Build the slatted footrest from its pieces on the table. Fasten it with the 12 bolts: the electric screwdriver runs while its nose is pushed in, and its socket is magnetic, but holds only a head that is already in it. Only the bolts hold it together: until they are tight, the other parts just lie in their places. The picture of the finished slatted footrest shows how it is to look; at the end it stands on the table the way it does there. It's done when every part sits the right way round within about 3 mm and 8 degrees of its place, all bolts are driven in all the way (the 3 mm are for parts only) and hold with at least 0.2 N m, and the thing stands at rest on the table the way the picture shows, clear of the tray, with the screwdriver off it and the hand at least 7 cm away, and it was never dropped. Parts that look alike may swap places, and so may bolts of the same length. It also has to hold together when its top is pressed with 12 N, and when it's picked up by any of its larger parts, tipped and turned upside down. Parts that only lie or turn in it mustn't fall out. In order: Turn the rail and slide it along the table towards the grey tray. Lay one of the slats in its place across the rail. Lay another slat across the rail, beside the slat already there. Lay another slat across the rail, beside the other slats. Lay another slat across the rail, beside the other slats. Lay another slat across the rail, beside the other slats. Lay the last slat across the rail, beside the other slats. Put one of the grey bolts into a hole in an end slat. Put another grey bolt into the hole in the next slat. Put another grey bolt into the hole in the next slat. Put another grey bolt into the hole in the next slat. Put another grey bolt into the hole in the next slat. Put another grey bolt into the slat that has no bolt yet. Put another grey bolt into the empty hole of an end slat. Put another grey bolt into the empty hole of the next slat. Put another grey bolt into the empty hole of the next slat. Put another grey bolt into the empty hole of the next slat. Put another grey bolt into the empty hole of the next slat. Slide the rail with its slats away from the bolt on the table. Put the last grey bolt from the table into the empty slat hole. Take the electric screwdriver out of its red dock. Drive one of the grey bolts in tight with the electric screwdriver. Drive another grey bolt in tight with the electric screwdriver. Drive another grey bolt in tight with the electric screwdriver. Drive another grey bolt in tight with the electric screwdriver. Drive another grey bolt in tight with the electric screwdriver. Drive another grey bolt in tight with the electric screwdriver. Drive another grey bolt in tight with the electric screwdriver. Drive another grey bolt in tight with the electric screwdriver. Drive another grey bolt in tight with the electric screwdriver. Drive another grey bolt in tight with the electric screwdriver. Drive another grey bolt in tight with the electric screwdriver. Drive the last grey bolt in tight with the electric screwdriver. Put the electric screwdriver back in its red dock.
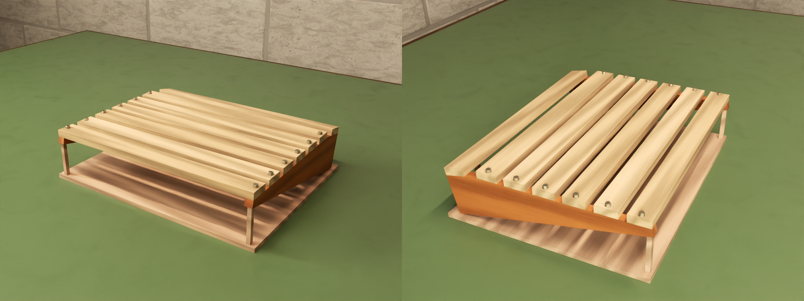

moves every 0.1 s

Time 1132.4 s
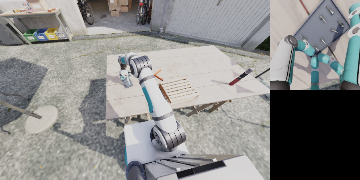C555 R472692421501600500402500479012t500486631i598468640m508511631r492511631l402469640e507580339 E489555

Ri499500501
hold
Rt500501500m500499500r500499500
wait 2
Rt500498502i515495488m501501502r499501502l487496491
Rt500498502
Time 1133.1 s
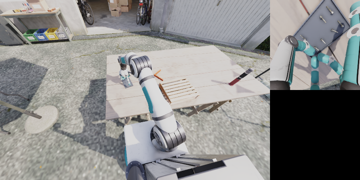C555 R472692421501600500402500479011t500487631i600467639m508511631r492511631l400468639e507580339 E489555

Ri511497491l489496492
Ri505499495l494498495
hold
hold
hold
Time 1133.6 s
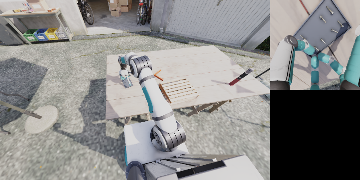C555 R472692421501600500402500479014t500485633i612464629m509512633r491512633l388464630e507580339 E489555

Ri500500501
hold
Ri500500501
hold
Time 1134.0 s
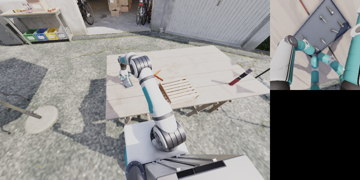C555 R472692421501600500402500479014t500485633i613464629m509512633r491512633l388464630e507580339 E489555

hold
Ri501499499
hold
Rm500501500r499501500
R501503496500499500500t500497500m501502500r498502500
R502510492500497500500
R503517488500495500500t500498500r499502500
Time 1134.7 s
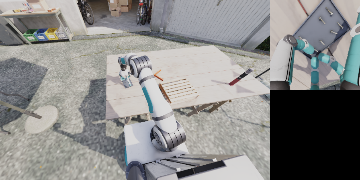C555 R472694420501600500403501477017t500483633i613463629m509513633r490513633l388464630e507580338 E489555

R503521486500494501500m501501500
R502519489500496501500
R502513495500498500500
R502506499
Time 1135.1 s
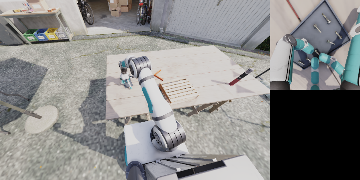C555 R473701416500600499404500471019t500482633i613463629m510514633r490514633l388464630e507581339 E489555

hold
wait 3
R501499499
R501500499
R501501499
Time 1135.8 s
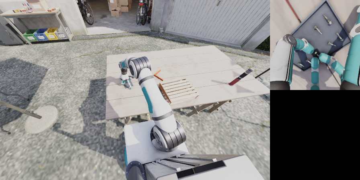C555 R473703416500600499404500471019t500482633i613463629m510514633r490514633l388464630e507582339 E489555

R501503499
R501504499
R501503499
hold
Rt500503500m498498500r502498500
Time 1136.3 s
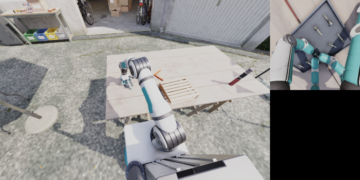C555 R473704416500600500404500471019t500482632i613463629m510514632r490514632l388464630e506582339 E489555

R501502498t500505500m497497500r503496500
hold
Rt500501499i499501501m499499499r500499499
R501502499t500503498i497501503m498497498r502498498l502500502
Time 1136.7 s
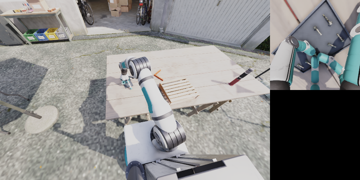C555 R473704416500600500404500471010t500487632i613463629m508511632r492510632l388464630e506582339 E489555

Rt500505497i494502505m497496497r503496497l506502505
Rt500504498i494502505l507502506
Rt500501500i494502505m499499500r501499500l506502505
Rt500499501i494502505l506502505
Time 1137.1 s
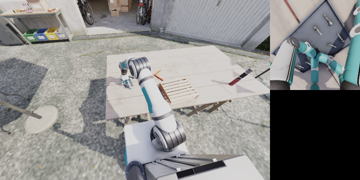C555 R473704416500600499404500471005t500490630i606465635m507508630r493508630l393465634e506583339 E489555

Ri494502504l505501504
R502500499t500501500i497501502m498500500r502500500l503501502
R502497499r501499500l501500501
R501492499i496501503
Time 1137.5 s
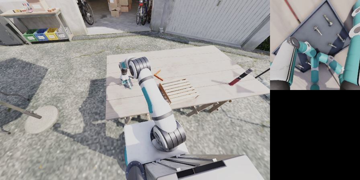C555 R473704416500600500404500471006t500490631i604466636m507509631r493509631l394466636e507582339 E489555

R501488499i496501503m498499499r502499499l502501502
R500487500501500499500r502499499l501500500
R500492499502499495500
R498497497504497489500
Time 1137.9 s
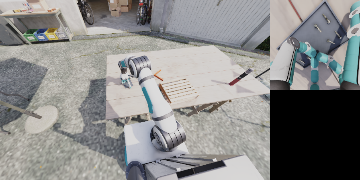C555 R473700416503600501405504470005t500491631i600467639m507508631r493508631l397467638e506580338 E489555

R496500496506495483500
R495500497507495481500l496499497
R496502497507495482500
R498502499506496486500
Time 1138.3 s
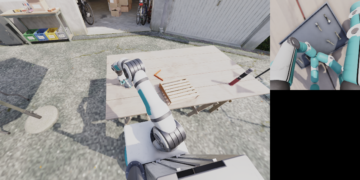C555 R472700415528595511411530465005t500491631i600467639m507508631r493508631l398467639e498583335 E489555

R499503498503498492500
R500502499501500497500
R500501499501500499500
R501500499
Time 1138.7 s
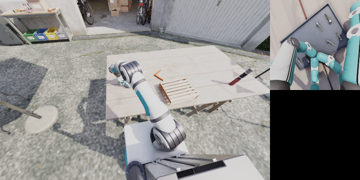C555 R471701415535593514414537465005t500491631i600467639m507508631r493508631l397467638e495586335 E489555

hold
hold
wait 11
R501500499
R501501498i499500500l498499499
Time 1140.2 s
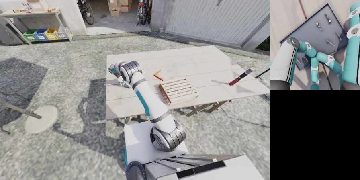C555 R471702415535593514414538465005t500491631i600467639m507508631r493508631l397467638e495586335 E489555

R501502498i498501501l499500499
R501503498t500501500i497501502
R500503498i496501502m498500500r502500500l502501501
R498502497l504501503
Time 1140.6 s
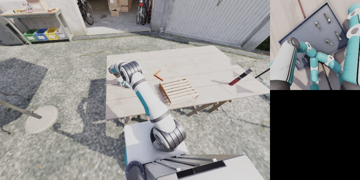C555 R471702415535593514414537465003t500491631i597468641m507507630r493506630l397467637e495586335 E489555

R497500497500500498500m499502501r502502501l505501503
R497497497501500497500
R497495497502500496500i501500500l501500501
R496494497502500496500m498500500r502500500l501501501
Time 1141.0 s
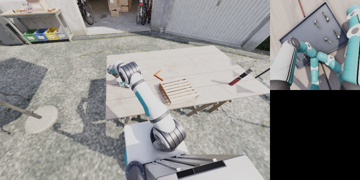C555 R470701414539591516416542465005t500491631i596469642m508508632r493508632l401467640e493587334 E489555

R496495497502500496500i501500499m497499499l501501500
R496497497502500497500l498499498
R497499498500500500500i501500499m496498497r504499498l499499499
R500501499498500504500r504500498l501500500
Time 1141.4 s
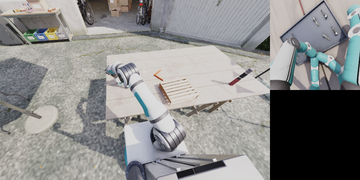C555 R468700414541590516417544466004t500491631i596469641m506508632r494507632l401467640e492587333 E489555

R502503499496500509500t500501500r502499499
R501504498495500513500m498499499
R500505498494500514500
R500504498494500514500
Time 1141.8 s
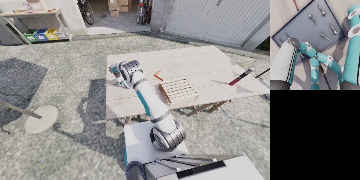C555 R467703413524597509411526463002t500491631i597469641m506508632r495506631l403468641e496584335 E489555

R500500499495500512500m499498499l499500500
R501499499496500509500
R501498500498500505500t500501500
R502496500
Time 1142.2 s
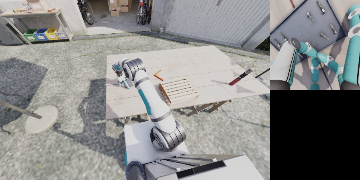C555 R467703413514599505409515462001t500492631i597469641m505508632r495506631l402468641e499583336 E489555

R502491500500500501500
R502486500m499498499
R502482500498500505500t500501499
R502481500495500512500
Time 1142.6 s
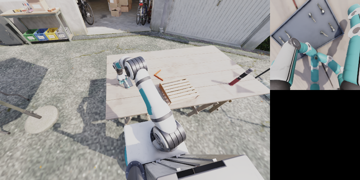C555 R467697413508600503408509462001t500492631i597469641m505508632r495506631l402468641e501579335 E489555

R503486500495501512500
R502493500
hold
hold
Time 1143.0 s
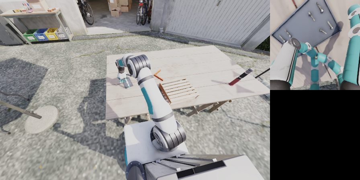C555 R467695413500600500407500463001t500492631i597469641m505508632r495506631l402468641e505577336 E489555

hold
hold
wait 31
R503497499
R507493499
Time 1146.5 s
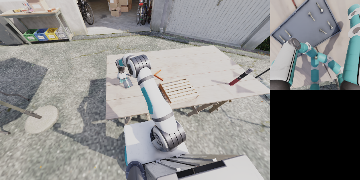C555 R467694413500600500407500463001t500492631i597469641m505508632r495506631l402468641e505577335 E489555

R514486498
R521479496
R528472495
R535467494500501500500
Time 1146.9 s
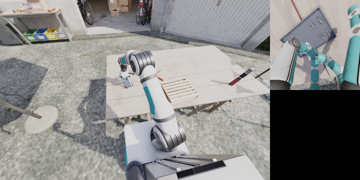C555 R474688412500600500407500463001t500492631i597469641m505508632r495506631l402468641e510569332 E489555

R541466493
R545469493
R547475493499501500500
R550481493
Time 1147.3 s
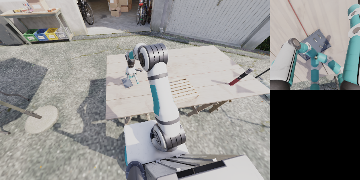C555 R493674409500600500407500464001t500492631i597469641m505508632r495506631l402468641e520557326 E489555

R552486493500501499500t500501500
R553491493500501499500
R553496492
R554499492500501500500r501499500
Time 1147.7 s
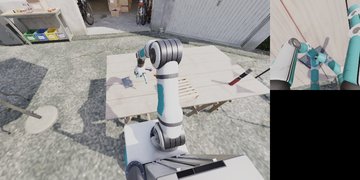C555 R512670406500600500406500465001t500492632i597469641m505508632r495506631l402468641e529551322 E489555

R554500492500502500500m498498499
R555499491
R555499491500501499500
R554499491500501499500t500502499
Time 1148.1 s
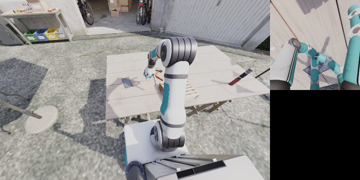C555 R538670402500600500406500467000t500492632i597469641m505507632r495506632l402468641e539548319 E489555

R553500491
R554501491500501500500
R554501491500502500500m498498498
R553500492
